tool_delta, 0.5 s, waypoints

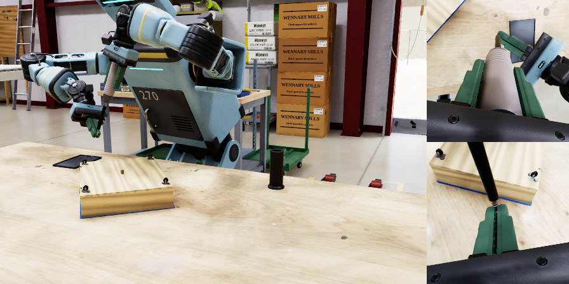R -389 285 1383, 41 56 -72, -75 -24 -61, 2. L -321 118 1366, -34 94 4, -73 -29 62, 33. Base. Camera 1168, 0 22 97, 100 1 0

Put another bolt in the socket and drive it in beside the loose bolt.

R509501496500500500498 L500500499500501514467 B500500500
